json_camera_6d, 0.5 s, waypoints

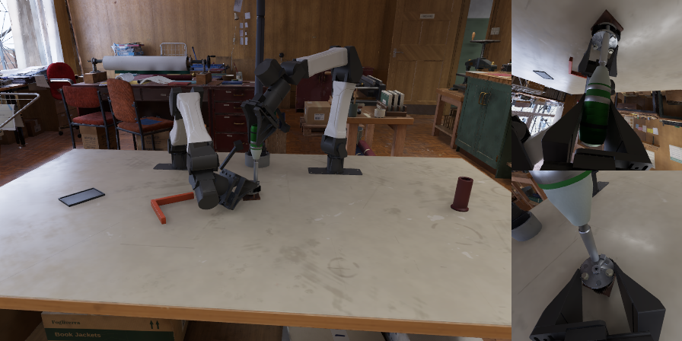R -22 36 1126, 66 32 67, 62 27 -74, 56. L -2 -88 1096, -57 81 -17, 62 28 -73, 36. Camera 476, 0 -94 -35
{"right": {"position": [-0.022, 0.036, 1.126], "rotation": [0.424, -0.906, 0.019, 0.617, 0.273, -0.738], "gripper": 0.056}, "left": {"position": [-0.002, -0.088, 1.096], "rotation": [0.544, 0.522, 0.657, 0.619, 0.278, -0.734], "gripper": 0.036}}

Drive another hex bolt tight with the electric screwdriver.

{"right": {"position": [-0.022, 0.036, 1.126], "rotation": [0.424, -0.906, 0.019, 0.617, 0.273, -0.738], "gripper": 0.046}, "left": {"position": [-0.002, -0.090, 1.095], "rotation": [0.546, 0.520, 0.657, 0.619, 0.279, -0.734], "gripper": 0.026}}
